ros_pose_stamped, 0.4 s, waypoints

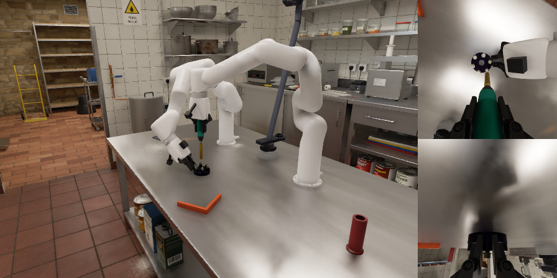R 455 -66 35, -42 54 -73, -79 -61 0, 16. L 401 -56 224, 0 0 -100, 44 -90 0, 33. Camera 1022 1076 584, -48 -82 -31, -86 51 -2
right_pose: {position: {x: 0.4552, y: -0.0656, z: 0.0349}, orientation: {x: -0.836, y: 0.410, z: 0.328, w: 0.161}}
right_gripper: {position: 0.0156}
left_pose: {position: {x: 0.4010, y: -0.0557, z: 0.2239}, orientation: {x: 0.974, y: 0.225, z: -0.002, w: 0.001}}
left_gripper: {position: 0.0328}

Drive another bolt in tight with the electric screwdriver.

right_pose: {position: {x: 0.4551, y: -0.0660, z: 0.0349}, orientation: {x: -0.836, y: 0.410, z: 0.328, w: 0.160}}
right_gripper: {position: 0.0000}
left_pose: {position: {x: 0.4010, y: -0.0556, z: 0.2248}, orientation: {x: 0.974, y: 0.225, z: -0.002, w: 0.001}}
left_gripper: {position: 0.0000}
